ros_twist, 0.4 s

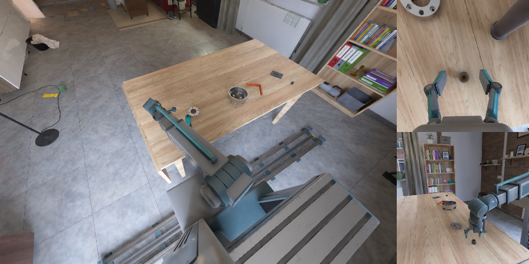R 593 28 52, -9 -37 -93, -97 24 0, 70. Base. Camera 14 136 844, 45 -26 -85, -50 -87 0

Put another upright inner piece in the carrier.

twist: {linear: {x: 0.001, y: 0.000, z: -0.004}, angular: {x: 0.00, y: 0.00, z: 0.00}}
gripper: {position: 0.070}
cmd_vel: {linear: {x: 0.000, y: 0.000}, angular: {z: 0.000}}
